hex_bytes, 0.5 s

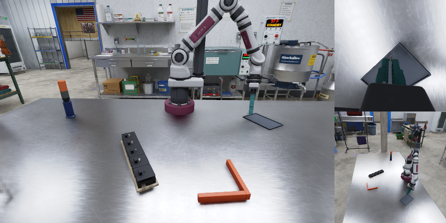R 408 334 755, -2 97 -23, 44 22 87, 6. Camera 1137, 0 40 92, 100 1 0

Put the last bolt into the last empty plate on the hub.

8E43327FAAED72BB80FFF
